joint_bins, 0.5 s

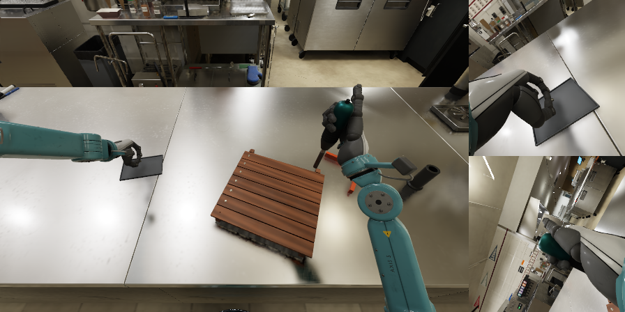R joints 6 13 -1 123 -118 15 -118, 516 -181 348, 46 79 41, 86 -51 1, 0, tips 66 96 78, 20 29 79, 5 25 65. L joints 101 37 -148 70 51 -10 98, 620 352 34, 3 -17 -98, -98 -20 1, 0, tips 20 -41 106, 22 -53 108, 7 -45 63. Torso joints 297. Base. Head 0 48. Camera 151 -1 590, 67 0 -74, 0 -100 0

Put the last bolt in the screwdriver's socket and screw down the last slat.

128 129 128 128 129 128 128 0 128 128 128 128 128 128 128 128 128 128 128 129 129 127 127 128 0 128 128 128 128 128 128 128 128 128 128 128 128 129 128 128
